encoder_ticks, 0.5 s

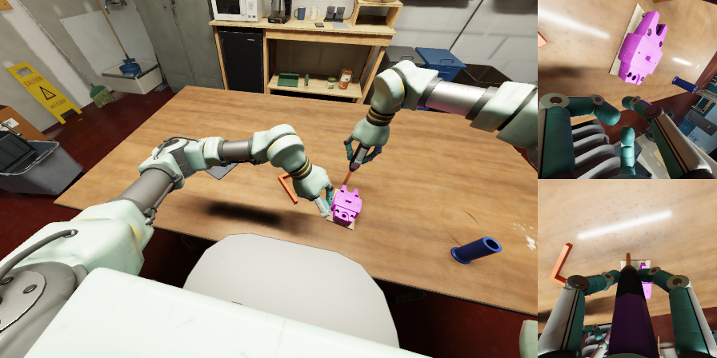R joints 100 30 -102 83 -112 101 -25, 567 -171 145, 0 0 -100, -70 -72 0, 26, tips 0 -19 145, 20 12 145, -18 9 145. L joints 68 21 -73 116 -129 82 21, 406 -90 110, 0 -60 -80, 71 -56 43, 10, tips 0 -1 147, 16 -10 108, -17 -10 108. Torso joints 293. Base. Camera 102 15 562, 61 14 -78, 22 -98 0
3189,2385,882,2998,778,3193,1768,26,0,-19,145,20,12,145,-18,9,145,2820,2290,1213,3368,582,2976,2290,10,0,-1,147,16,-10,108,-17,-10,108,293,0,0,2048

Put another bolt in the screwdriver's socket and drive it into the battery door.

3282,2401,888,3037,812,3271,1751,11,0,6,130,-11,-7,122,13,-7,122,2820,2290,1213,3368,582,2975,2290,10,0,0,147,16,-10,108,-17,-10,108,293,0,0,2048
